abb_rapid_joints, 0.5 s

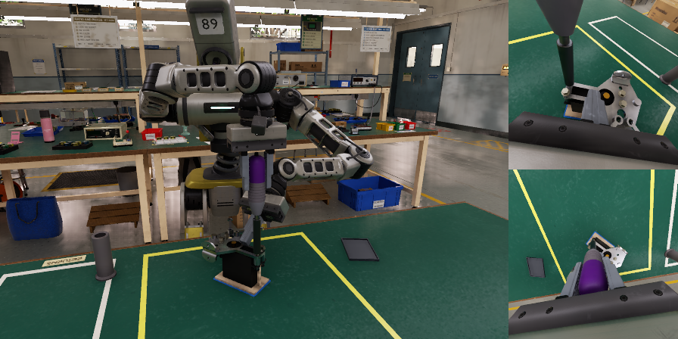R joints 107 -11 -106 40 -64 91 39, 528 59 1018, -1 0 -100, 17 -99 0, 36. L joints 44 41 -67 116 -152 49 36, 479 39 863, 62 -51 -59, -64 -76 -1, 0. Torso joints 378. Base. Camera 1174 -16 1234, -95 10 -28, 11 99 -1
T_ROB_R: MoveAbsJ [107.1,-11.2,-106.0,39.5,-64.3,91.3,38.7], vmax, fine, tool0;
T_ROB_R: g_MoveTo 35.9;
T_ROB_L: MoveAbsJ [44.5,41.0,-66.7,116.4,-152.2,49.2,35.7], vmax, fine, tool0;
T_ROB_L: g_MoveTo 0.0;
Set_torso [377.8];
Set_base [0.0,0.0,0.0];

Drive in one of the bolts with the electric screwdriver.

T_ROB_R: MoveAbsJ [106.6,-11.4,-106.2,39.4,-64.5,90.9,38.5], vmax, fine, tool0;
T_ROB_R: g_MoveTo 25.9;
T_ROB_L: MoveAbsJ [44.5,40.7,-67.3,115.5,-151.5,49.5,35.4], vmax, fine, tool0;
